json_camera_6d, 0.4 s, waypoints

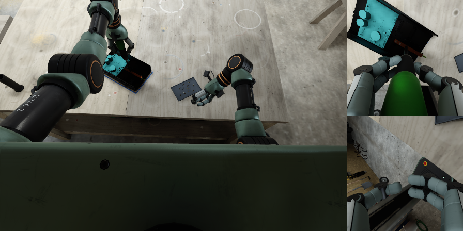R 95 -53 747, -62 54 57, 65 -6 76, 9, tips 0 -14 129, 12 12 131, -12 12 131. L -234 -296 781, -2 37 93, 100 9 -1, 20, tips 0 21 145, 12 -14 146, -12 -17 146. Base. Camera 830, 0 -36 -93
{"right": {"position": [0.095, -0.053, 0.747], "rotation": [-0.444, -0.839, 0.314, 0.650, -0.061, 0.757], "gripper": 0.009, "thumb": [0.000, -0.014, 0.129], "index": [0.012, 0.012, 0.131], "middle": [-0.012, 0.012, 0.131]}, "left": {"position": [-0.234, -0.296, 0.781], "rotation": [0.086, -0.927, 0.366, 0.996, 0.088, -0.011], "gripper": 0.020, "thumb": [0.000, 0.021, 0.145], "index": [0.012, -0.014, 0.146], "middle": [-0.012, -0.017, 0.146]}, "base": [0.000, 0.000, 0.000]}

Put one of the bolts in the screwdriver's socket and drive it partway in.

{"right": {"position": [0.095, -0.053, 0.747], "rotation": [-0.445, -0.839, 0.314, 0.650, -0.061, 0.757], "gripper": 0.009, "thumb": [0.000, -0.013, 0.129], "index": [0.012, 0.012, 0.131], "middle": [-0.012, 0.012, 0.131]}, "left": {"position": [-0.234, -0.293, 0.785], "rotation": [0.085, -0.926, 0.367, 0.996, 0.088, -0.011], "gripper": 0.005, "thumb": [0.000, -0.009, 0.131], "index": [0.012, 0.010, 0.134], "middle": [-0.012, 0.010, 0.132]}, "base": [0.000, 0.000, 0.000]}
